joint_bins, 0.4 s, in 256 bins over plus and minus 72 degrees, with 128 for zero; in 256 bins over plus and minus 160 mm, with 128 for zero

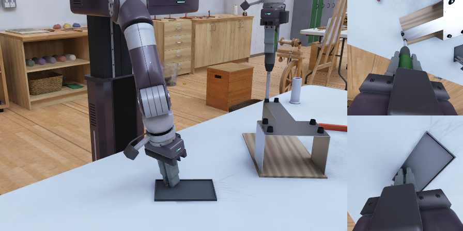R joints 23 106 8 31 20 43 -130, 492 -314 779, -1 25 -97, 100 3 0, 10. L joints -5 47 4 105 -2 21 21, 470 154 1058, 4 1 -100, 24 -97 0, 32. Torso joints 914. Base. Camera 1084 -903 1231, -67 67 -32, 71 71 1

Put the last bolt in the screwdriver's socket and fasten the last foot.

128 128 128 128 128 128 128 27 128 128 128 128 128 128 128 60 128 128 128 128
